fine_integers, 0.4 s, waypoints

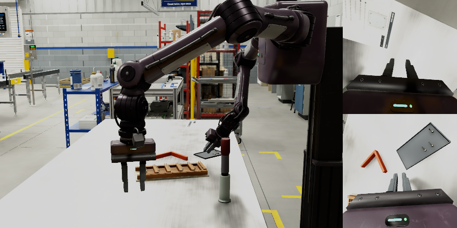R 324 -391 819, 50 -42 -75, -86 -28 -42, 11. L 520 483 976, 0 0 -100, 97 26 0, 31. Base. Camera 342 1362 1336, 9 -98 -19, -100 -9 -1
32351,-39066,81913,22536,-18859,11038,1116,52020,48258,97610,-19083,-24933,-5,3114,0,0,0

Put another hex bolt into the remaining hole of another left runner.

26405,-45911,80633,22799,-12674,11702,1116,52019,48255,97614,-19081,-24934,-2,3114,-1,6,2
